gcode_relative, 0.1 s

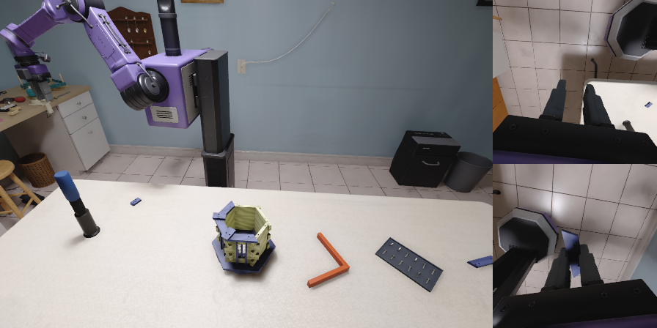R 355 -346 123, -1 0 -100, 41 -91 0, 19. L 550 168 312, 0 1 -100, -100 4 0, 30. Base. Camera -401 962 620, 13 -82 -56, -99 -16 1

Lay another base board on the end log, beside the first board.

T1 G91 G1 X4.1 Y4.4 Z-0.2 A-0.1 B0.2 C0.7 S0.3
T2 G91 G1 X-2.5 Y6.3 Z-0.2 A0.0 B0.0 C0.7 S29.6
M100 (base) -0.9 0.0 -0.1
